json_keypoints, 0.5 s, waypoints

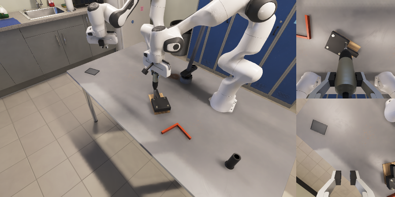R 502 -421 331, -18 -19 -97, -71 71 0, 17. L 424 19 275, 0 0 -100, -1 -100 0, 37. Camera 1023 556 841, -51 -51 -69, -72 69 2
{"right": {"points": [524.1, -399.0, 446.9, 515.2, -434.4, 331.2, 489.1, -408.5, 331.0]}, "left": {"points": [423.8, 18.9, 394.9, 424.2, -9.2, 274.9, 424.5, 47.3, 275.0]}}

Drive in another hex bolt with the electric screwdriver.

{"right": {"points": [524.1, -399.1, 447.0, 515.1, -434.6, 331.2, 489.1, -408.6, 331.1]}, "left": {"points": [424.1, 15.1, 393.9, 424.6, 5.3, 273.9, 424.7, 25.3, 273.9]}}
